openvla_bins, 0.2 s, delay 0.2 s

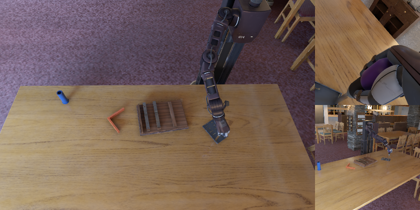R 372 149 1121, 10 47 87, 44 77 -47, 23, tips 13 20 104, 20 55 105, 5 57 105, -8 36 47, -18 35 43. Base. Camera 1180, 2 -52 -85

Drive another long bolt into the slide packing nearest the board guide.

128 128 126 128 128 128 24 128 128 128 128 128 128 128 128 128 128 128 128 128 128 128 128 128 128
